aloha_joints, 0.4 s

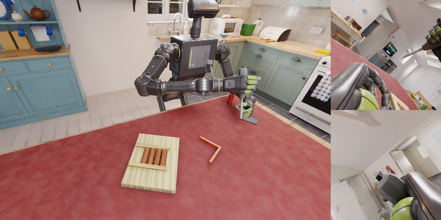R joints 64 48 -65 107 129 7 10, 550 -35 404, 14 99 -6, 88 -10 46, 2, tips 15 39 122, 17 68 124, 6 43 77, -10 38 74, -22 36 71. L joints 14 26 -25 93 123 -39 -6, 472 36 169, -16 -99 2, -98 16 -15, 0, tips 18 -41 106, 19 -53 108, 7 -44 63, -10 -43 56, -22 -42 51. Torso joints 405. Base. Camera 945 -668 681, -72 37 -58, 43 90 3
[0.248, 0.457, -0.432, 1.619, 2.151, -0.679, -0.111, 0.00, 0.018, -0.041, 0.106, 0.019, -0.053, 0.108, 0.007, -0.044, 0.063, -0.010, -0.043, 0.056, -0.022, -0.042, 0.051, 1.123, 0.834, -1.138, 1.862, 2.251, 0.114, 0.176, 0.02, 0.015, 0.039, 0.122, 0.017, 0.068, 0.124, 0.006, 0.043, 0.077, -0.010, 0.038, 0.074, -0.022, 0.036, 0.071, 0.405, 0.000, 0.000, 0.000]

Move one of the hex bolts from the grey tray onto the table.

[0.312, 0.382, -0.445, 1.544, 2.142, -0.694, -0.142, 0.00, 0.017, -0.049, 0.101, 0.020, -0.046, 0.103, 0.007, -0.044, 0.064, -0.010, -0.043, 0.057, -0.022, -0.042, 0.051, 1.133, 0.837, -1.146, 1.860, 2.255, 0.110, 0.175, 0.00, 0.016, 0.044, 0.121, 0.016, 0.068, 0.124, 0.006, 0.042, 0.073, -0.010, 0.041, 0.065, -0.021, 0.039, 0.060, 0.405, 0.000, 0.000, 0.001]
